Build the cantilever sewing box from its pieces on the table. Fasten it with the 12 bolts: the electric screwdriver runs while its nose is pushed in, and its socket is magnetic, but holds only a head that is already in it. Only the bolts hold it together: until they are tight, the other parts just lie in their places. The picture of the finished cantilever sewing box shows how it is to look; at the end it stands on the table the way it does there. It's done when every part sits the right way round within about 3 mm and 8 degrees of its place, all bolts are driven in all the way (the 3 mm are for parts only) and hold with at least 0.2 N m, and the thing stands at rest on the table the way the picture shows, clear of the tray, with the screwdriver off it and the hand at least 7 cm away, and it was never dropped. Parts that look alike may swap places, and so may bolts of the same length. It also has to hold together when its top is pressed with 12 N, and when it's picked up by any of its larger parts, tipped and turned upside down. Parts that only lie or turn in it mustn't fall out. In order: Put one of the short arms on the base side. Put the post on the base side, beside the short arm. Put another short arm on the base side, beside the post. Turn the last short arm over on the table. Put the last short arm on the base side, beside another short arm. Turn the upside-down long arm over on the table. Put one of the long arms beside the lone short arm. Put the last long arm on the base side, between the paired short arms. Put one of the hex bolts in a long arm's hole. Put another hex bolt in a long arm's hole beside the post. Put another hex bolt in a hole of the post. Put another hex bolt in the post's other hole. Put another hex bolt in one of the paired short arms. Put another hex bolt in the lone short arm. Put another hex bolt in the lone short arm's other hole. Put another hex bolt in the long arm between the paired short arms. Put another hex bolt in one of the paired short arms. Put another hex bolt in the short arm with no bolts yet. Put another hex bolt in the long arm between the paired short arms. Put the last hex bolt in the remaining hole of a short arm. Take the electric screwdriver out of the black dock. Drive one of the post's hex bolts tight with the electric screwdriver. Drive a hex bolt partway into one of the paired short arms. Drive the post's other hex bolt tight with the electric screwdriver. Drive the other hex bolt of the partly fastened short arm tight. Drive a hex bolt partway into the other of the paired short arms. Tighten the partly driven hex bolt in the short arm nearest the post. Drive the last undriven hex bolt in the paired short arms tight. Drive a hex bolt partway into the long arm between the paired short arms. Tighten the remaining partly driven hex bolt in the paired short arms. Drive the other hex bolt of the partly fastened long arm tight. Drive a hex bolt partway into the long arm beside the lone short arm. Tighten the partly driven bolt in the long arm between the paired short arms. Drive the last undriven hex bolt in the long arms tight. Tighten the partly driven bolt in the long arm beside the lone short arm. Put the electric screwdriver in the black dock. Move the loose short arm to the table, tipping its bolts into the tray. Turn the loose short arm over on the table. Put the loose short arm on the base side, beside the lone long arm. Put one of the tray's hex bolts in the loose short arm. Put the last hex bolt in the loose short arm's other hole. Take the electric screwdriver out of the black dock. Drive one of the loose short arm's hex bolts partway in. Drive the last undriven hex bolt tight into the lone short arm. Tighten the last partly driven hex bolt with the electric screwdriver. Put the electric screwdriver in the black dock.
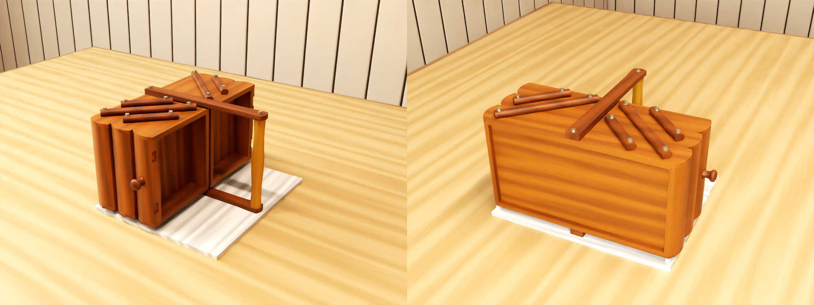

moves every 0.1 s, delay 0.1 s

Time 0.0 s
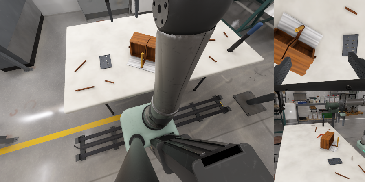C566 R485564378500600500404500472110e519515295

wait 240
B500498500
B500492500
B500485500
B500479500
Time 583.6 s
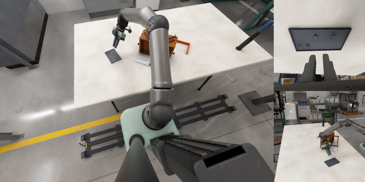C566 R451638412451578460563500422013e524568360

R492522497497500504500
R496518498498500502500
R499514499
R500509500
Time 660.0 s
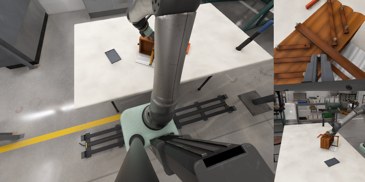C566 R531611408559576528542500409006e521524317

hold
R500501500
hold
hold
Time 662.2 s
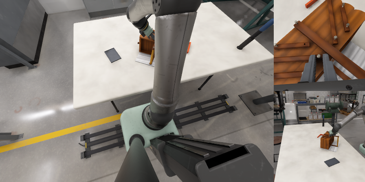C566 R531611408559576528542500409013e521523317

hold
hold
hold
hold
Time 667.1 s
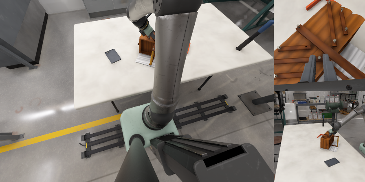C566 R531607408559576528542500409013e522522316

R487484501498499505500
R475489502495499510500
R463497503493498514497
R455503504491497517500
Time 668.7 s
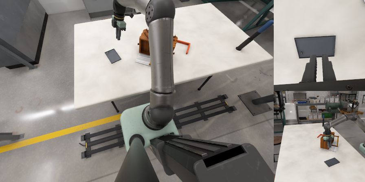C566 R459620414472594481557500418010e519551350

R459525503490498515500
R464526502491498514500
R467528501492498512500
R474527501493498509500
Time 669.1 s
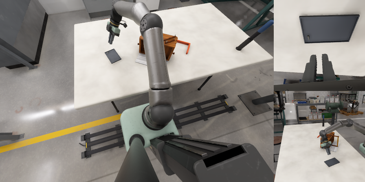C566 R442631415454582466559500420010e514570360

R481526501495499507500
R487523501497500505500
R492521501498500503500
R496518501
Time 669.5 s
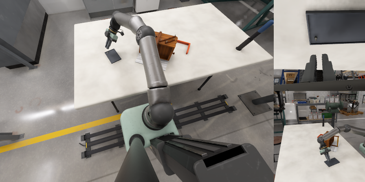C566 R434643416448575459561499421010e510582364

R499513501500500501500
R500506500
R500502500
hold
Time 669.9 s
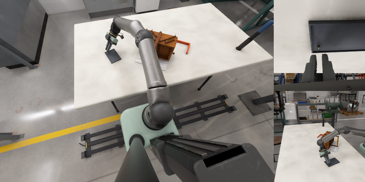C566 R434647416447574459561500421010e510584364

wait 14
R500501500500501500500
R500502500500504500500
R501503500500506500500
R501504501500506500500
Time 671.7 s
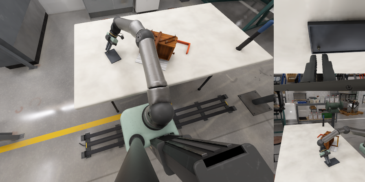C566 R434648416446574461558500419010e512581364

R501505500500506500500
R501504500500505500500
R501503500500503500500
R500504500
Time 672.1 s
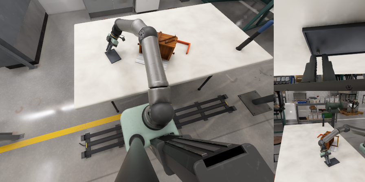C566 R434650416442574466551500414010e515579364

R500503500500501500500
R500502500
hold
R500501499
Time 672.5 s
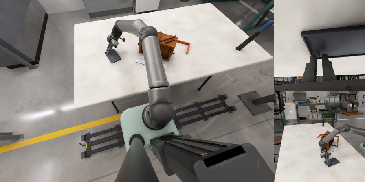C566 R434651416442574466550500414010e515579364

R501501498
R502500498
hold
R500501499
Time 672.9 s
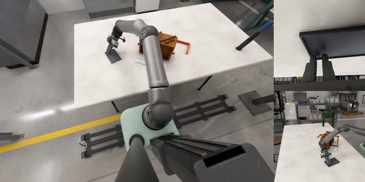C566 R435651415442574466550500414010e516578364

R500502500
R500502500
R500502500
R500502500
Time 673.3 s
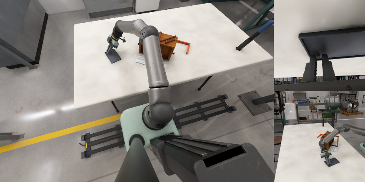C566 R435651415442574466550500414010e516579364

hold
R500501500
hold
R500502499
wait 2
R500500500
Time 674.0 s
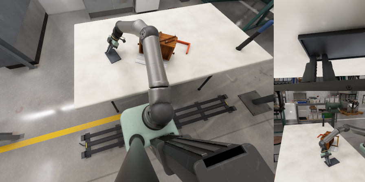C566 R435652415442574466550500414010e516579364

hold
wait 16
R500500500500500500490
hold
hold
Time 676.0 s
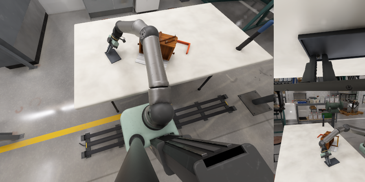C566 R435652415442574466550500414006e516579364

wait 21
R500496499
R500490499
R501482500
R503475501500500499500
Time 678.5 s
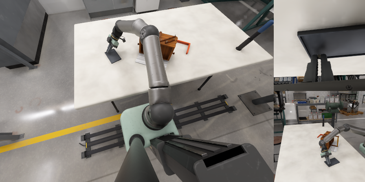C566 R435649415442574466550500414006e516576363

R508469502502500497500
R514465501503500494500
R522463500504500491500
R529464499506500489500
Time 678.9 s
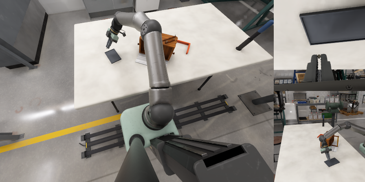C566 R439635415447579469550500413006e518565358

R536467499507500487500
R540469499507500485500
R542471500508500483500
R543473501509500483500
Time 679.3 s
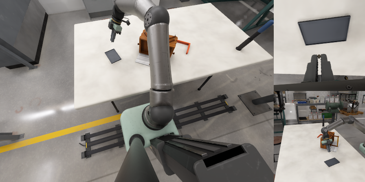C566 R455620415464591479549499413006e520549349

R544476501509500482500
R545478502509501481500
R546480502509501481500
R548483502509501481500
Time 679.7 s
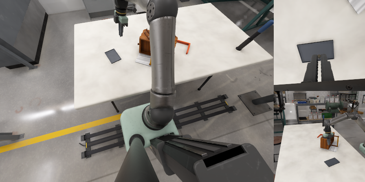C566 R475609416490599492548498412006e521538339

R550484502509501481500
R551485501509501480500
R552487500509501479500
R551489500509501479500
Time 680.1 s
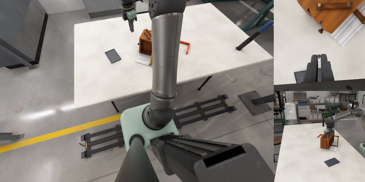C566 R500602416522597508545497411006e521531329

R550491501510501480500
R549495502509501481500
R545500501508501482500
R538506501507500485500
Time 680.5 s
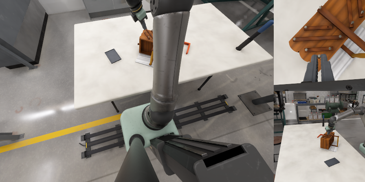C566 R519599417546587519543497410006e521526323

R528511500505500488500
R520515500504501491500
R512516500
R505513500501500498500
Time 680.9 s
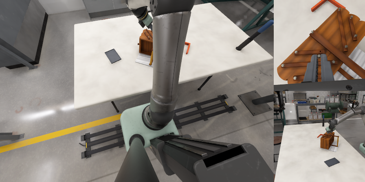C566 R530604417559577524542496409006e520526322

R501509500
R499505500
hold
hold
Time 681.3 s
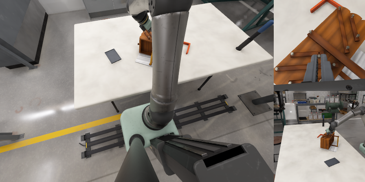C566 R531607417560576525542496409006e520527323

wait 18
R502500500
R504501501
R506502502
R506503502
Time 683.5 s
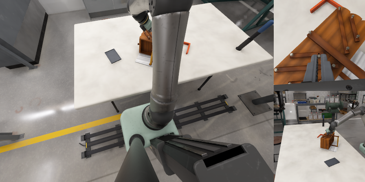C566 R532608417560576525542496409006e520527324

R505502502
R503502502
R503502502
R503502501
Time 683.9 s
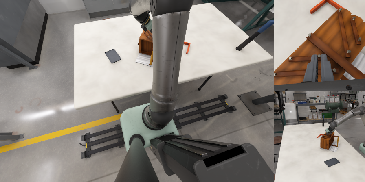C566 R534609418560576525542496409006e521527324

R502501500
R501501500
R501501500
hold
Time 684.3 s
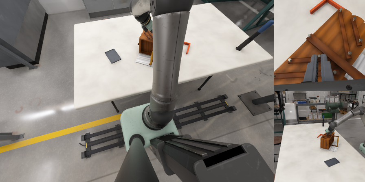C566 R535609418560576525542496409006e521527324

R500501500
hold
hold
hold
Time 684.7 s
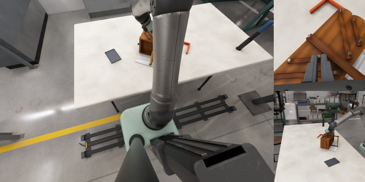C566 R535610418560576525542496409006e521528325

hold
hold
hold
hold
hold
hold
hold
hold
hold
hold
hold
hold
hold
hold
hold
R499500501
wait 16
R500502500
R500504500
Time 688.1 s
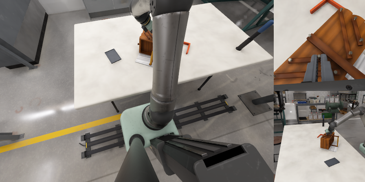C566 R535610418560576525542496409006e521528325

R500506500e501507500
R500507500
R500500500
hold
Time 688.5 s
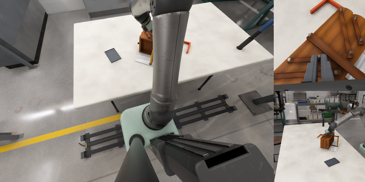C566 R535609418560576525542496409006e521528324

hold
hold
hold
hold
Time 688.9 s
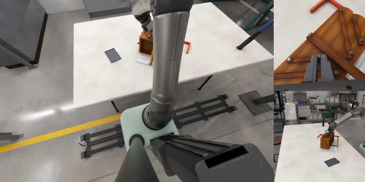C566 R535609418560576525542496409006e521528325

hold
hold
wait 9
R500502500
R500505500
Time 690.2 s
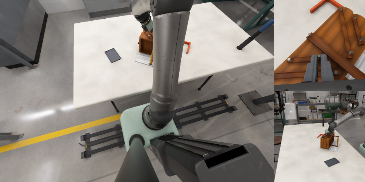C566 R535609418560576525542496409006e521528325

R500506500e500507500
R500505500
R500502500
hold
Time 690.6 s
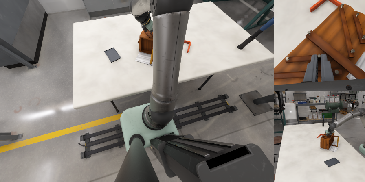C566 R535609418560576525542496409006e521528325

hold
hold
hold
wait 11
R500500500500500500514
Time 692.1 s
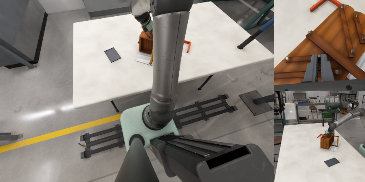C566 R535609418560576525542496409006e521528325

R500500500500500500507
hold
hold
hold
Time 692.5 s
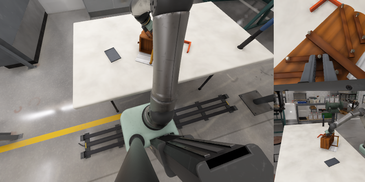C566 R535609418560576525542496409013e521528325

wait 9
R500498500
R500493500e500494499
R500488500e500488500
R500489500
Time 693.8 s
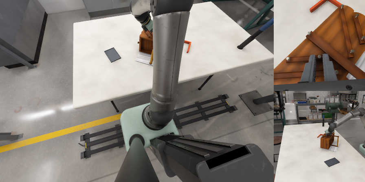C566 R535609418560576525542496409013e521527324

R500495500
hold
hold
hold
